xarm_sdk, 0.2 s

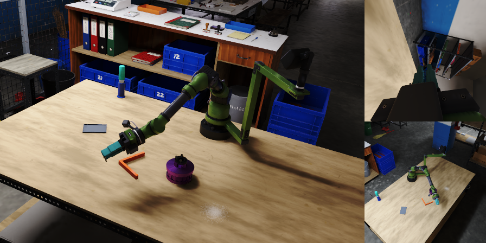R 634 315 161, 92 16 -35, 25 44 86, 11. Camera 853 1462 948, -36 -80 -47, -93 36 10
arm.set_servo_cartesian([634.5, 315.4, 161.3, 112.0, 21.4, 108.2])
arm.set_gripper_position(97)

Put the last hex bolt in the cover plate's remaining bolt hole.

arm.set_servo_cartesian([591.3, 337.9, 160.9, 111.4, 28.1, 106.5])
arm.set_gripper_position(65)
